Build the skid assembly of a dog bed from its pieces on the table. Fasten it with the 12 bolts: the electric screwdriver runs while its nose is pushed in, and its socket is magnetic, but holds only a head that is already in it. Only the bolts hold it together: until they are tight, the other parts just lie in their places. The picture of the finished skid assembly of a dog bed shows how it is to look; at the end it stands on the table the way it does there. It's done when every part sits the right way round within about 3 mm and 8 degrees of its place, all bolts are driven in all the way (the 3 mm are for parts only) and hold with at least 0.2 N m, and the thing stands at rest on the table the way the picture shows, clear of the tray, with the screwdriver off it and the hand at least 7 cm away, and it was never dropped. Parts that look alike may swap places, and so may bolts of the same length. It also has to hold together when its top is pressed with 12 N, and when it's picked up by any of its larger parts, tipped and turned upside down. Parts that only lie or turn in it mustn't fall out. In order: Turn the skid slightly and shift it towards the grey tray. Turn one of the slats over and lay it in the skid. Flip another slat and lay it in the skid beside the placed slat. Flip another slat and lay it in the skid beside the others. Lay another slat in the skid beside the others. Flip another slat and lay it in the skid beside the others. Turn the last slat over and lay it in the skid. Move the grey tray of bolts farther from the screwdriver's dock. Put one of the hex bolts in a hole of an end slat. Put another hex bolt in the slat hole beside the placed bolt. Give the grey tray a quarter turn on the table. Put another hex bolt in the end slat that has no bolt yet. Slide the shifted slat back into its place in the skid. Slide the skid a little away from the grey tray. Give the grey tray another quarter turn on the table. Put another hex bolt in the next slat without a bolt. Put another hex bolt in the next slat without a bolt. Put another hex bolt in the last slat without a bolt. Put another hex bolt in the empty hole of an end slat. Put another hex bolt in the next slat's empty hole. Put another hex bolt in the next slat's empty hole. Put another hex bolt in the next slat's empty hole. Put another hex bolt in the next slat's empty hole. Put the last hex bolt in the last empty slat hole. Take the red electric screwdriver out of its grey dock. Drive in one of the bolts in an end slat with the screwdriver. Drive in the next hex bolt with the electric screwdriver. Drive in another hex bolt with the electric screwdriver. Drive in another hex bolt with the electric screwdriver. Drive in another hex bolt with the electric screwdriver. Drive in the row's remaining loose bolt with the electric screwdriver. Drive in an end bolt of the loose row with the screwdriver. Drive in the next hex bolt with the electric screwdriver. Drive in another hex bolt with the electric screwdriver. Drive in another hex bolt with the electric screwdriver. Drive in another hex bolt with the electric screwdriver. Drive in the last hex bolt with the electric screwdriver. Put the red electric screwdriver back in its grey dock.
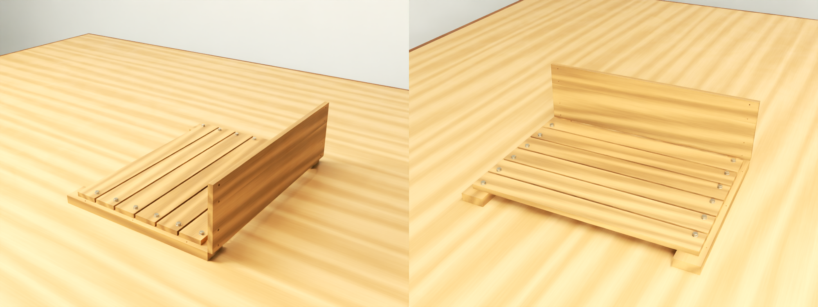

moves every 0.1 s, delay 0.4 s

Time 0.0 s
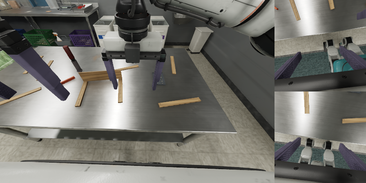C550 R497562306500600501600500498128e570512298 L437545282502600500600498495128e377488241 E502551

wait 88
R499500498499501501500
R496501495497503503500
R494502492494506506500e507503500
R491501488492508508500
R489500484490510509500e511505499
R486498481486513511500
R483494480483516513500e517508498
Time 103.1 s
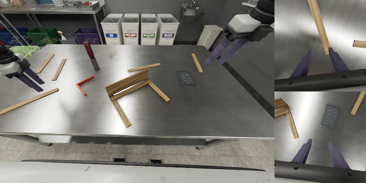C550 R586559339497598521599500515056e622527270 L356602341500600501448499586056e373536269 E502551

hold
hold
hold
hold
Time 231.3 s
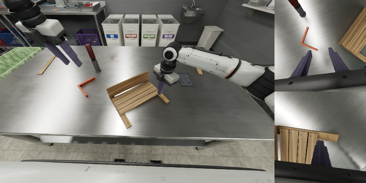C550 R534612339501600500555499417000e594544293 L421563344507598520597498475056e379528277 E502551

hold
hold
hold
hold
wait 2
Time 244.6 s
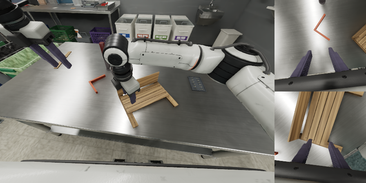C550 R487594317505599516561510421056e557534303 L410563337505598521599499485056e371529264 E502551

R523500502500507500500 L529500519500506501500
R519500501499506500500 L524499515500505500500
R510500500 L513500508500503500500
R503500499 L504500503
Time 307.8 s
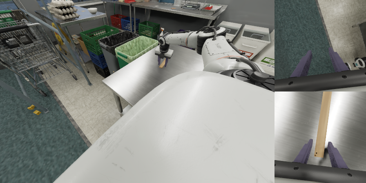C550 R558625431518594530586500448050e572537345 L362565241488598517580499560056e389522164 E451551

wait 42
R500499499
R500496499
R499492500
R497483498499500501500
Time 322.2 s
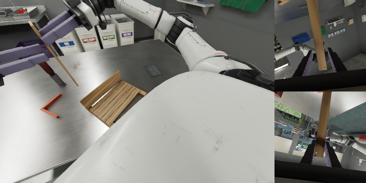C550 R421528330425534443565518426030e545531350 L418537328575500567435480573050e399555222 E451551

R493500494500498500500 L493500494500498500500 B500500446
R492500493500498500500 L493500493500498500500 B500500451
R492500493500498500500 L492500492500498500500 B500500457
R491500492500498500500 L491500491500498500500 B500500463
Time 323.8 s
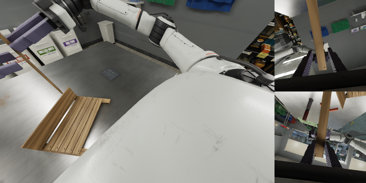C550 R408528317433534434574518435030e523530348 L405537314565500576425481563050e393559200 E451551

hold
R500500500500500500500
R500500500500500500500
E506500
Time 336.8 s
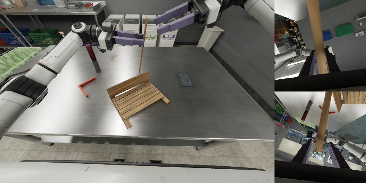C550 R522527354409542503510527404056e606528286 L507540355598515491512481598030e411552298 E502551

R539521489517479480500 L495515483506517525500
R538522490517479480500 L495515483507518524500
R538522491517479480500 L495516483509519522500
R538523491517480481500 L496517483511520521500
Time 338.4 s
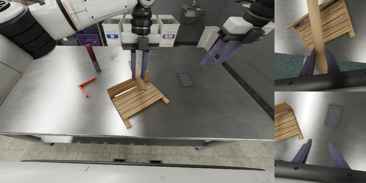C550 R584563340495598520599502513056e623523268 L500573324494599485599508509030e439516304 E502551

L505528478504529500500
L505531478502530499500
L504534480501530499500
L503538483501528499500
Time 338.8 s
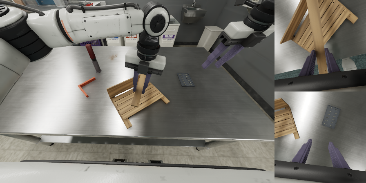C550 R585563339497598521599500515056e624523267 L501584315489599501593510465030e436518304 E502551

L502539485501524499500
L500537489500519500500
L499532494500513500500
L499523497500506500500
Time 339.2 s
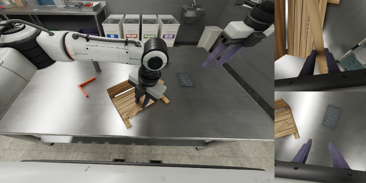C550 R585563339496598521599500515056e624523267 L502600307492599508569511428030e435526305 E502551

L499513499500502500500
hold
hold
hold
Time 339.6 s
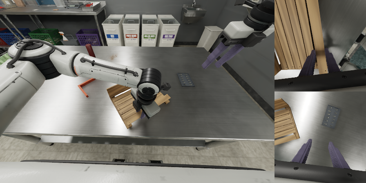C550 R585563339496598521599500515056e624523267 L502613304494599510552511415030e435534306 E502551

hold
hold
hold
hold
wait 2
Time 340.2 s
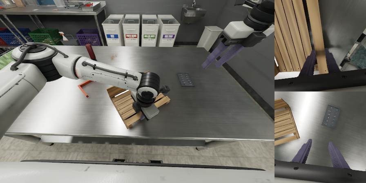C550 R585563339496598521599500515056e624523267 L502615304494599510552511415030e435535306 E502551

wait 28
L499501501
L498503503
L497505505
L496506507500499500500
L496507506
L498506503
L500504501
hold
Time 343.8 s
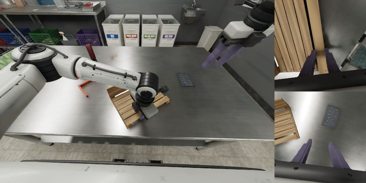C550 R585563339496598521599500515056e624523267 L500616305494599510552511415030e434536306 E502551

hold
hold
hold
hold
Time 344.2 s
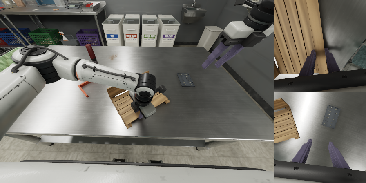C550 R585563339496598521599500515056e624523267 L500619307494599510552511416030e433537305 E502551

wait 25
L500501500
L500502500
L500503500
L500503500
hold
hold
L500501501500500499514
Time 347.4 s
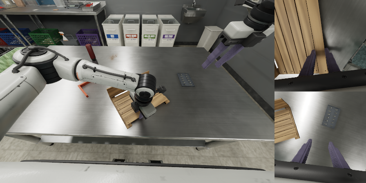C550 R585563339496598521599500515056e624523267 L500619307494599510552511416030e433537305 E502551

L500501501500500499509
hold
hold
L500499500
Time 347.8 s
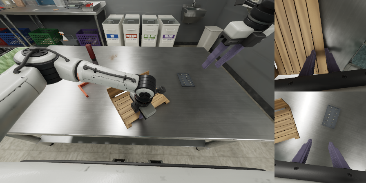C550 R585563339496598521599500515056e624523267 L500620307494599509552511416030e433537305 E502551

L501493498
L502485497500500500517
L503475497501500498500
L505467496502501496500
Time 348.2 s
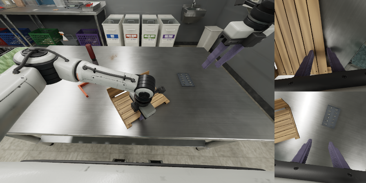C550 R585563339496598521599500515056e624523267 L500620307495599509552511416039e433537305 E502551

L506462497502501495500
L506462497502501494500
L505469498502501494500
L503478498502501495500
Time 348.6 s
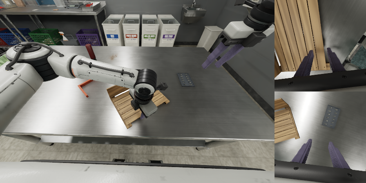C550 R585563339496598521599500515056e624523267 L501609305498599511552511415056e431532305 E502551

L502488499
L501496500
hold
hold
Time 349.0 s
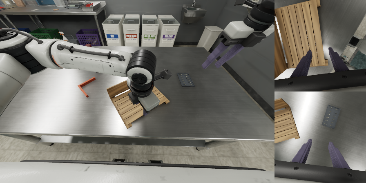C550 R585563339496598521599500515056e624523267 L503596304507599515552509415056e427527305 E502551

hold
hold
hold
hold
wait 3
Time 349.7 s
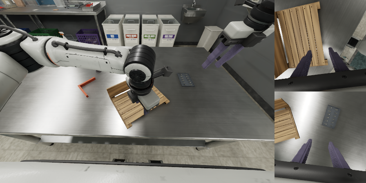C550 R585563339496598521599500515056e624523267 L504595304507599515552509415056e427526305 E502551

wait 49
R500500500500500500540
R501500503501500500540 L498497501500499500500
R502500508501501500540e498496502 L495492503500498500500
R504504517502503500540 L488485506499496499500
R505511526503503500534 L479479510499493499500
R507520532503504500500 L471477514500491499500
R508527535504504500500 L464477517500489498500e464489487
R508532536504504500500 L460479519499488498500
R507535534504504500500 L459481520499489499500
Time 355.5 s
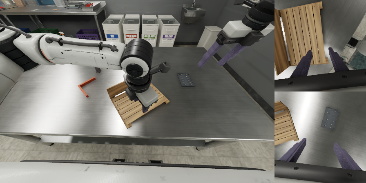C550 R586565345497597523599500512096e622523269 L500590306508599514556508418056e421524303 E502551

R508538532504504500500 L459483520499489499500
R508539531504503500500e489513512 L459484521500489499500
R507540529503503500500 L458484521500489499500e471497480
R507539528503503500500 L457485520500489499500
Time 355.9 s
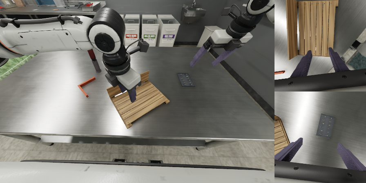C550 R590577360498596527600500507115e618528276 L484580314508599515569505428056e405520297 E502551

R505539524504503500500 L457486520500489499500
R504539519503502499500 L456488520500489499500
R503530515502502499500 L457488521501489499500
R502520509 L457489521501489499500e483499483
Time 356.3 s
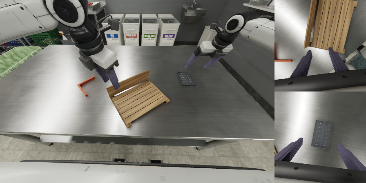C550 R593593373499595531600500502115e612533282 L465571323508598516580503441056e391519288 E502551

R501511504 L456490521500489499500
R500504501501500500500 L456491521500489499500
R501501500 L458493520501489499500
R501500500 L462495518501490499500
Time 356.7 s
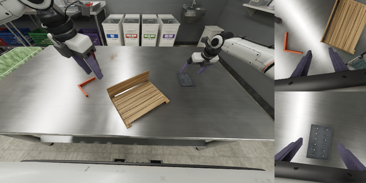C550 R595609381501594534600500498115e606539286 L446566331508598518589501455056e383520280 E502551

L470498514501492499500
L480501510501495500500
L489501505
L496500502500499500500
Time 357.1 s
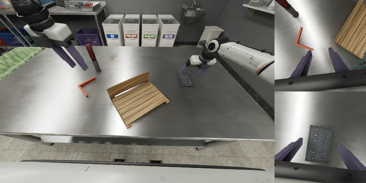C550 R595611382501594535600500498115e607540286 L427563340507598519596499470056e378521275 E502551

hold
hold
hold
hold
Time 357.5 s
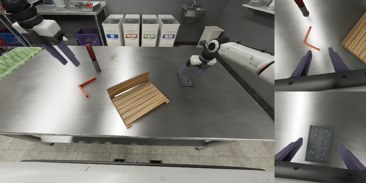C550 R595611382501594535600500498115e606540286 L419563344507598520597498476056e377522274 E502551

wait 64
R500501501
R500504502
R499509503
R499514503
R499518503
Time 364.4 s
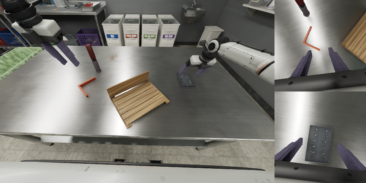C550 R595611382501594535600500498115e606540286 L419563344507598520597498477056e377522274 E502551

R500519502
R500518501
R500513501
R500508501
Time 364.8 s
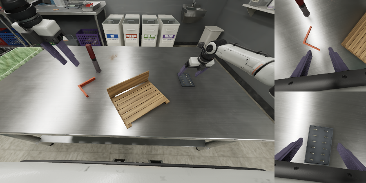C550 R594616383501594535600500498115e604543287 L419563344507598520597498477056e377522274 E502551

R500503501
hold
R500500500500500500460
R500500499500500500460
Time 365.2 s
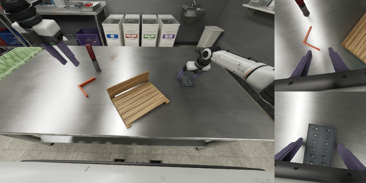C550 R594623384501594534600500498115e602546288 L419563344507598520597498477056e377522274 E502551

R500500500500500500460
hold
R500500500
R500500500500500500490
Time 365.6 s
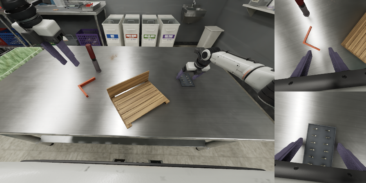C550 R594623384501594535600500498115e602546288 L419563344507598520597498477056e377522274 E502551

R500500500500500500490
R500500500500500500490
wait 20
R500498500
R501494499
R501489498
R503484496500499500500
R505479491501498500500
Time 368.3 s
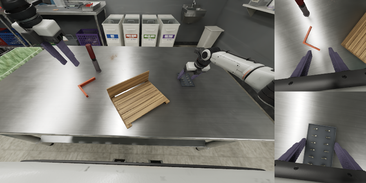C550 R594623384501594535600500498095e602546288 L419563344507598520597498477056e377522274 E502551

R510482483501498500500
R515488476500497500500 L500500499
R518492470500496500500
R520494467500496500500
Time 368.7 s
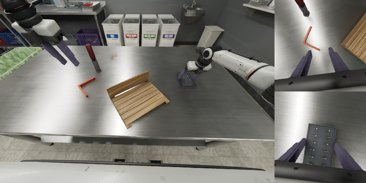C550 R595620382500594534600500500095e606544285 L419563344507598520597498477056e377522274 E502551

R520495466500497501500
R519496467500497501500
R519497467500496500500
R520498466499496500500
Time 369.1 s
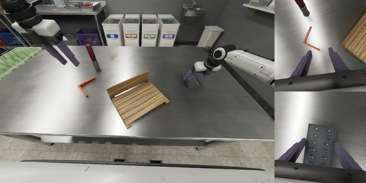C550 R602616371499594535600499504095e619543273 L419563344507598520597498477056e377522273 E502551

R520498466499497500500e516492469
R519500468500497500500
R518502470500497500500
R515504475500497500500
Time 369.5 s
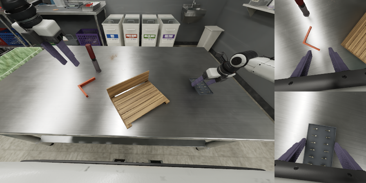C550 R611616356497594535599500510095e629541258 L419563344507598520597498477056e377522274 E502551

R510504483
R505506490
R502506496499500500500
R501506498
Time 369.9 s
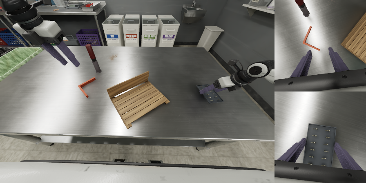C550 R620618342495594535599500515095e634540246 L419564344507598520597498477056e377522274 E502551

R500504500
R500502500
hold
R499498499
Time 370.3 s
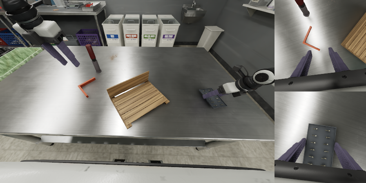C550 R622622339494594534599500516095e634540244 L419564344507598520597498477056e377522273 E502551

R499500500500500500520
hold
hold
hold
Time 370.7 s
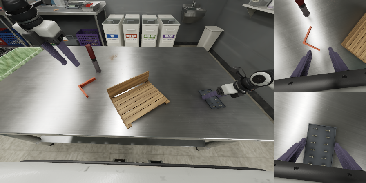C550 R622624339495594534599500516095e634540245 L419564344507598520597498477056e377522274 E502551

R500502498500500500500
hold
R501499499
R500494499
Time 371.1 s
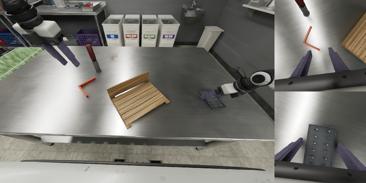C550 R622624339495594534599500516115e634541245 L420564344507598520597498477056e377522274 E502551

R500488500
R500480500
R501473500
R501471500
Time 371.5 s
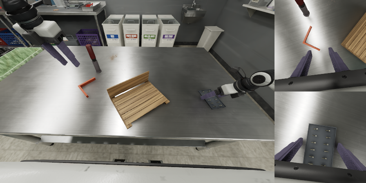C550 R622623339495594534599500516115e634540244 L420564344507598520597498477056e377522274 E502551

R500475500
R499482500
R500489500
R500495500
